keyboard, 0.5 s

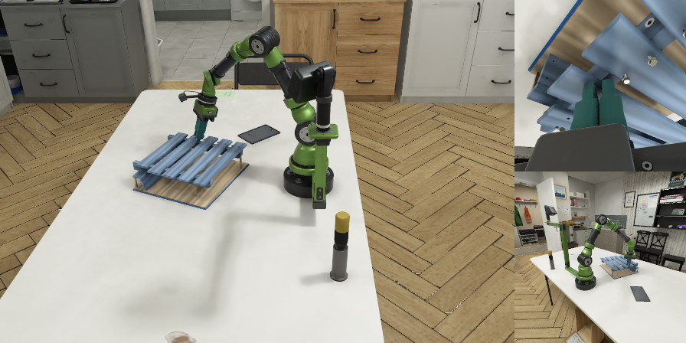R -242 864 1684, -29 95 -13, 42 0 -91, 6. Camera 971, -2 52 85, 100 3 0

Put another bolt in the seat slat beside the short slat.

> z15
